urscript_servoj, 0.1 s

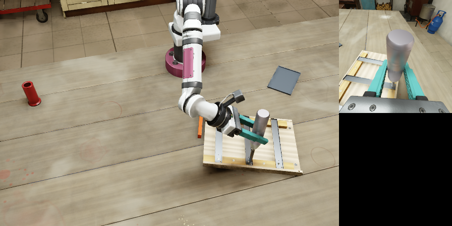R joints 16 56 72 39 85 31, 540 59 920, 23 82 -52, 97 -26 1, 36. Camera 1045 -352 1668, -65 18 -74, 26 97 0
servoj([0.2826, 0.9725, 1.2564, 0.6859, 1.4919, 0.5366])
rq_move(141)

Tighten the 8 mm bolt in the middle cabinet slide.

servoj([0.2808, 0.9705, 1.2567, 0.6778, 1.4836, 0.5456])
rq_move(255)
